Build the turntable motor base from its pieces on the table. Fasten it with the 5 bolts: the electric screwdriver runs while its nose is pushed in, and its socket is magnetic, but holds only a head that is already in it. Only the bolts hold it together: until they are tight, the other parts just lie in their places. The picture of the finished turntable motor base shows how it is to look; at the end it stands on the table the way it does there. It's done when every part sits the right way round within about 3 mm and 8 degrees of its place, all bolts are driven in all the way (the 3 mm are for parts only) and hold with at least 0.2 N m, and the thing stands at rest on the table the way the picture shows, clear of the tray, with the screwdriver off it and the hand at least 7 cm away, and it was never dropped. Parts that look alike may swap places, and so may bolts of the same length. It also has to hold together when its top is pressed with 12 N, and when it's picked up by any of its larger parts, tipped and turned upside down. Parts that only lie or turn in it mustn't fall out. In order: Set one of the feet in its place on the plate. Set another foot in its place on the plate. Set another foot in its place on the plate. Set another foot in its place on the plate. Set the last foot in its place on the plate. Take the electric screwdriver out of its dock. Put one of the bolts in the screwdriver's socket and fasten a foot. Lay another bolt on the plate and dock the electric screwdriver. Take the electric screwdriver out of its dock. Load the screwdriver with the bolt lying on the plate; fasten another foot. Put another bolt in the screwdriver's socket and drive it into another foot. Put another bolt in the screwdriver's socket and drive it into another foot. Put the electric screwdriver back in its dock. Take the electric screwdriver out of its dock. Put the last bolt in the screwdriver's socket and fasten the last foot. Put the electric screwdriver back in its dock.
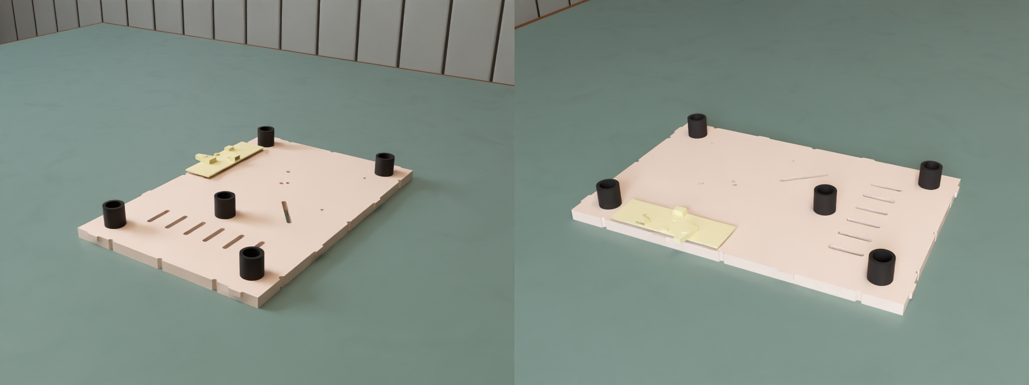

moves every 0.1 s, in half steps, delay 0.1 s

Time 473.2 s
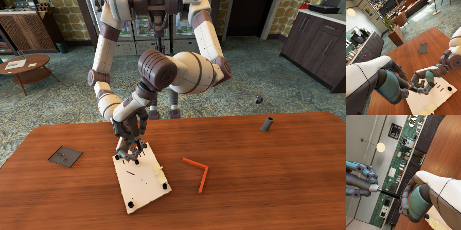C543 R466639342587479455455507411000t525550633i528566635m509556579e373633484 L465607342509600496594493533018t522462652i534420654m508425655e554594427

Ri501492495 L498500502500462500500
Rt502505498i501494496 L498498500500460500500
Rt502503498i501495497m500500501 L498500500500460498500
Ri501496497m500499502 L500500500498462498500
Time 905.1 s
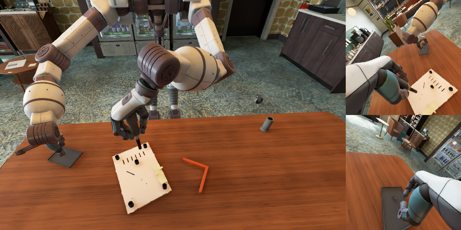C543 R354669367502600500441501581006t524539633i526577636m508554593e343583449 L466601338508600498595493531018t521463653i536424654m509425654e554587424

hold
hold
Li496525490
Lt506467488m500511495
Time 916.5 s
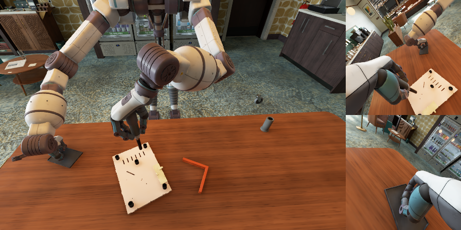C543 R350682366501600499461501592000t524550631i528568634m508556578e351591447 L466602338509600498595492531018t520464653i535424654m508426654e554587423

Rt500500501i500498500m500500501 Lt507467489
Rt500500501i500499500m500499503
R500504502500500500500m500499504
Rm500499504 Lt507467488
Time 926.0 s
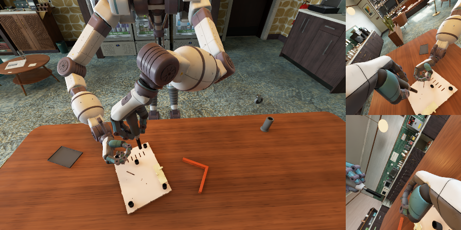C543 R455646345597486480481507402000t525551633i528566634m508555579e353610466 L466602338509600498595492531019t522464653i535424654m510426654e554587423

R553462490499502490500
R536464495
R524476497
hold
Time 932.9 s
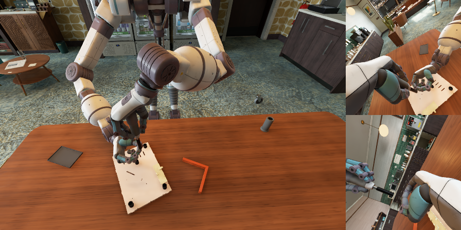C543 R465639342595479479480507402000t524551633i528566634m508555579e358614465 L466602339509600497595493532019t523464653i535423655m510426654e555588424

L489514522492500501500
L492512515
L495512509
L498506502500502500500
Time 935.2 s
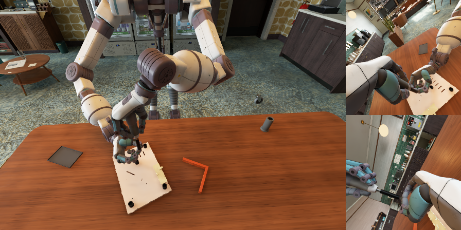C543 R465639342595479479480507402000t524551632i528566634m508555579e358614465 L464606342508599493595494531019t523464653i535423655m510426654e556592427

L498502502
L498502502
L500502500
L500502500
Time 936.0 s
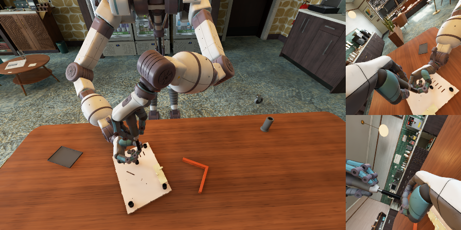C543 R465639342595479479480507402000t524551632i528566634m508555579e358614465 L464607342508599493595494531019t523464653i535423655m510426654e556592427

Ri500496499
hold
hold
hold
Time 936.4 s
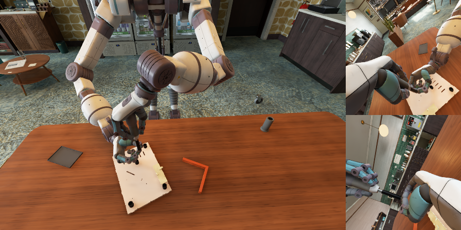C543 R465638342595479479480507402000t524551632i528566634m508555579e357614465 L464607342508599493595494531019t523464653i535423655m510426654e556592427

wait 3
L502500500500492500500
L502502500500478500500
L500502500500468500500
L500500502500464500500
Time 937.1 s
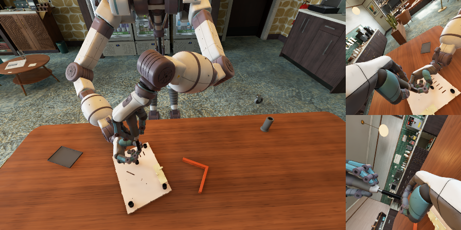C543 R465639342596479479480507402000t524551632i528566634m508555579e357614465 L464608342509599494591494540019t523464653i535423655m510426654e556593428

L500500502498462500500
L500500500498460500500t506467488
L500500500500460500500m499508497
L500500500500460498500
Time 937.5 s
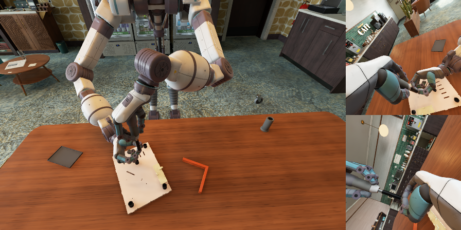C543 R465639342595479479480507402000t524551632i528566634m508555579e358614465 L464608342510599496577495563019t523464653i535423655m510426654e556596430

L500500500500460498500
L500500500500460498500m499509496
L500500502500462500500
L498498502498462500500
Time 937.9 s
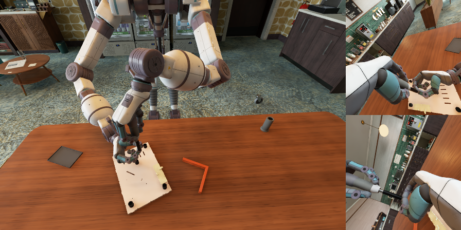C543 R465638342595479479480507402000t524551632i528566635m508555579e358614465 L464608342510599500554494584019t523464653i535423655m509426654e553599431

L500498500500462498500
L498496500500464498500e485496494
L498496500500468498500e496484488
L500498500500474498500e504480487
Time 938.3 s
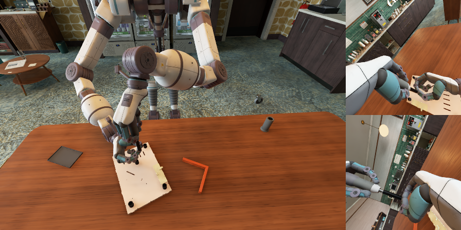C543 R465638342595479479480507402000t524551633i528566634m508555579e357614465 L464608342510599502534494594019t523464653i535423655m509426654e550599431

Rt503510493i501495499 L502496500500482500500
L500494500500490500500
hold
L500494500500498498500
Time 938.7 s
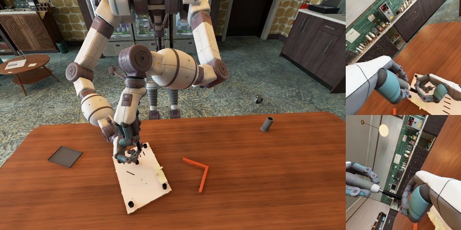C543 R466638342596479479480507402000t524551633i528566635m508555579e358614465 L464608342510599503522494597019t523464653i535423655m509426654e550597429

Rt501508496i501494498
hold
hold
Ri500495498
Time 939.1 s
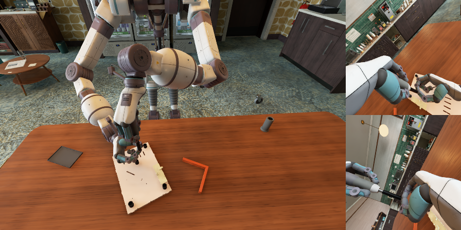C543 R465638342596479479480507402000t524551633i528565635m508555579e357614465 L464608342511599503522494597019t523464653i535423655m509426654e550597429

hold
Lt506467488
hold
hold
Ri501495497
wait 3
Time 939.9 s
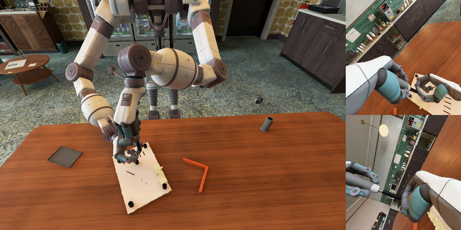C543 R465638342596479479480507402000t524551633i528565635m508555579e357614465 L464608342511599503522494597019t523464653i535423655m509426654e550597429

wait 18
Lt505467488
Rt502508496
hold
Lt506467488
hold
Rt502506496
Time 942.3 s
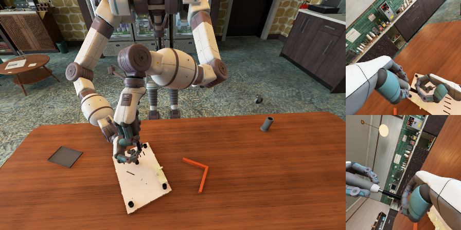C543 R465638342596479479480507402000t524551634i528565635m508555579e357614465 L464608342511599503522494597019t522464653i535423655m509426654e550597429

Rt502505497i501497498m500500501
Rt501503498i500498499m500500502
Rt500502499i500499499m500499504
Rm500499505
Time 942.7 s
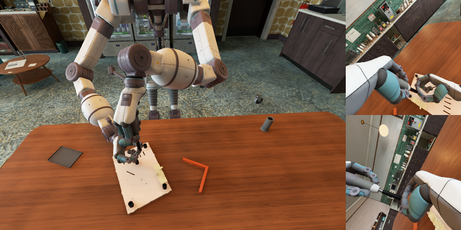C543 R465638342596479479480507402000t525551634i528565635m508555580e357614466 L464608342511599503522494597019t522464653i535423655m509426654e550597429

Rt500502498
Rm500500503
hold
hold
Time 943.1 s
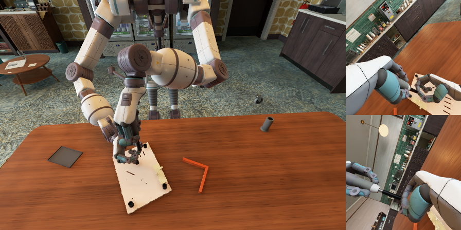C543 R465638342596479479480507402000t525550633i528566635m508554585e357614465 L464608342511599503522494597019t522464653i535423655m509426654e550597429

Rm500500501
hold
hold
hold
hold
hold
hold
hold
Rt500502499
hold
hold
Lm500510495
hold
Ri500498498
Lm499509496
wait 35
Ri500497498
hold
Lt507467488
hold
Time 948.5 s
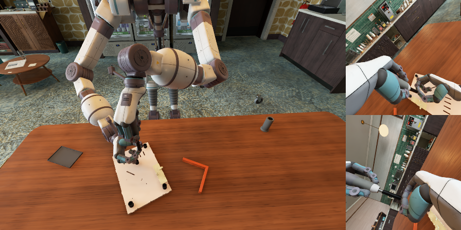C543 R465638342596479479480507402000t524550633i528566635m508554586e357614465 L464608342511599503522494597019t523464653i535423655m510426654e550597429

Ri501497498
Lt506467488
hold
hold
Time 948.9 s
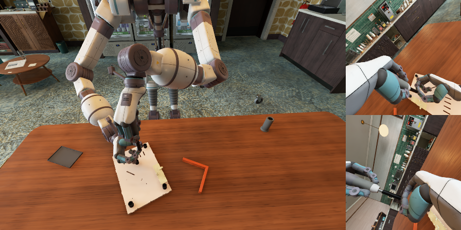C543 R465638342596479479480507402000t524550633i528566635m508554586e357614465 L464608342511599503522494597019t523464653i535423655m510426654e550597429

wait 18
Rt500501500i500499499
Rt500499500i500501500
hold
Ri500501500
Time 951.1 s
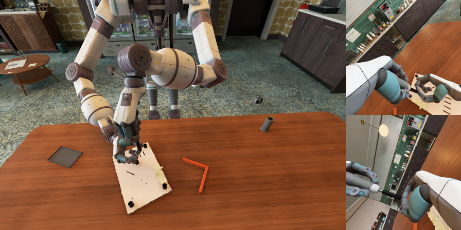C543 R465638342596479479480507402000t524550633i528567635m508554586e357614465 L464608342511599503522494597019t523464653i535423655m510426654e550597429

Rt500498500i500501500
Rt500497500i500502500
Rt500494500i499506500m500500501
Rt500492500i499508500m500500504
Rt500494500i499507500m500500505
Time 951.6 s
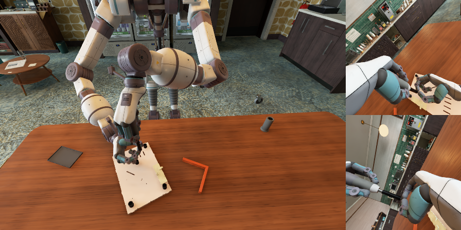C543 R465638342595479479480507402000t524545633i528571635m508554587e357614465 L464608342511599503522494597019t523464653i535423655m510426654e550597429

Ri499504500m500500505
hold
hold
Rm500500501
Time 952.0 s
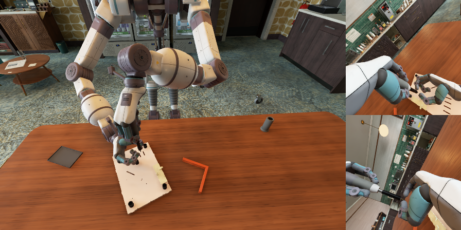C543 R465638342595479479480507402004t524541633i527576635m508554592e357614465 L464608342511599503522494597019t523464653i535423655m510426654e550597429

hold
R488500504
R473502506t500499500
R454504515501500504500t500496500i500504500
R441504527504500512500t500492500i499507500
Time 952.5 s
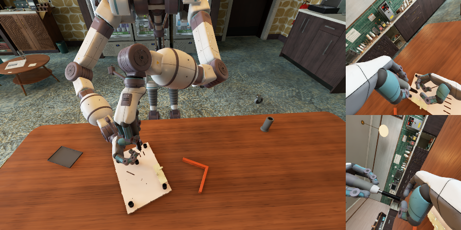C543 R463639343595479479480507402005t524540633i526576635m508554593e356613466 L465608342511599503522494597019t523464653i535423655m510426654e550597429

R449508536507500521500t500489501i499510500 L498490502e509488495
R472512543510502529500t500489502i498511500 L496478503500502500500e514476488
R492512544511502533500t499489503i498511503 L493480505500508500500e522470485
R499516547511500537500t497489508i497511508 L484500512500516502500e519482493
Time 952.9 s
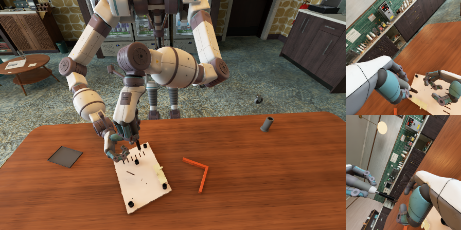C543 R454641349597492478478509403021t524529634i525587635m508554593e346608474 L464606342511599503522495597019t523464653i535423655m510426654e551595427

R498514543511500537500t496489513i497510513 L474518518500526502500
R500512544511500537500t498491514i498507514 L465524521500532500500m499510496
R498516545511502537500t502491511i499509511 L461530526500536500500
R496516545511502537500t502489506i500507505 L459532526500538500500
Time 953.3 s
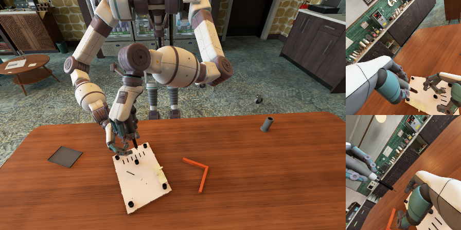C543 R454645358596519478475512404042t521516647i522601649m508554593e344614488 L460608345511599501538494593019t523464653i535423655m510426654e554593427

R498516543511502535500t503490503i500510502 L461532526500538502500m499510495
R502514542511500535500 L461530524500538502500
R502514540511500537500t502496500i500504500 L461532524500538502500
R502514542513502536500t497499499 L461532524502540502500
